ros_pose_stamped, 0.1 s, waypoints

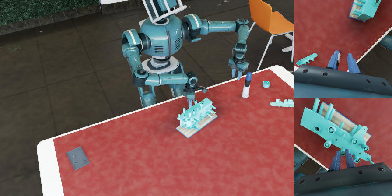R 416 17 148, 0 -1 -100, 89 -46 0, 16. L 409 341 247, 1 0 -100, -92 -38 -1, 29. Base. Camera 1616 -639 1454, -71 22 -67, 36 93 -7
right_pose: {position: {x: 0.4165, y: 0.0165, z: 0.1483}, orientation: {x: 0.855, y: 0.519, z: -0.004, w: 0.002}}
right_gripper: {position: 0.0157}
left_pose: {position: {x: 0.4094, y: 0.3408, z: 0.2473}, orientation: {x: -0.831, y: 0.556, z: -0.001, w: 0.003}}
left_gripper: {position: 0.0288}
base: {forward: 0.0000, left: 0.0000, turn_left: 0.000}

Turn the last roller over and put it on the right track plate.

right_pose: {position: {x: 0.4164, y: 0.0166, z: 0.1477}, orientation: {x: 0.855, y: 0.519, z: -0.004, w: 0.002}}
right_gripper: {position: 0.0297}
left_pose: {position: {x: 0.4092, y: 0.3418, z: 0.2473}, orientation: {x: -0.831, y: 0.556, z: -0.001, w: 0.003}}
base: {forward: 0.0001, left: 0.0000, turn_left: 0.000}
